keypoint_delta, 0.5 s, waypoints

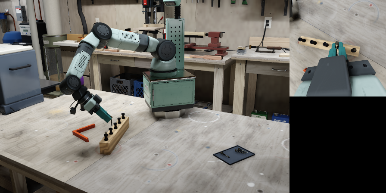R -185 490 1210, 66 75 9, 13 1 -99, 11. Camera 627, -1 31 95, 100 3 0

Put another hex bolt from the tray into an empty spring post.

R493509501504499489501499510
